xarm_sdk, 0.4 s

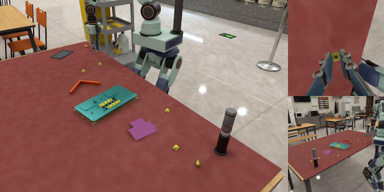R 235 -341 63, 0 0 -100, -98 -20 0, 18. Base. Camera 1172 901 671, -63 -53 -56, -64 77 -1
arm.set_servo_cartesian([234.8, -340.7, 62.8, 179.9, -0.1, -78.5])
arm.set_gripper_position(113)
base.move(0.0, 0.0, 0.0)

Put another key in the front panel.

arm.set_servo_cartesian([289.4, -268.3, 72.7, 180.1, 0.1, -80.2])
arm.set_gripper_position(78)
